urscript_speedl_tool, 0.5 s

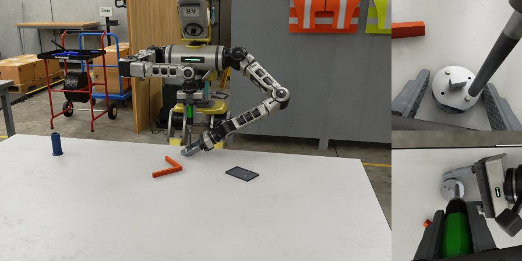R -30 529 1682, 0 100 0, 100 0 0, 27. L -41 682 1666, -86 50 -4, -4 1 100, 66. Base. Camera 697, 0 33 94, 100 1 0

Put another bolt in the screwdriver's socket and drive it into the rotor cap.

speedl(in_tool([0.004, -0.015, -0.034, 0.00, 0.00, 0.00]), a=5) # right
rq_move(255) # right
speedl(in_tool([0.009, -0.001, -0.040, 0.00, 0.00, 0.00]), a=5) # left
rq_move(102) # left
set_base([0.000, 0.000, 0.000])
